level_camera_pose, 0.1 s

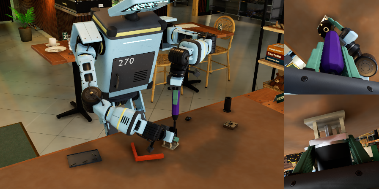R 134 823 1341, 47 57 67, -82 0 57, 60. L 149 611 1319, -3 100 0, -24 0 -97, 32. Camera 870, 0 40 91, 100 1 0
R533706585547557567418500557060 L537653580497600500476500403032

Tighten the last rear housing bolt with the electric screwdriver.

R533706585547557567418500557054 L537654580497600500476500403026
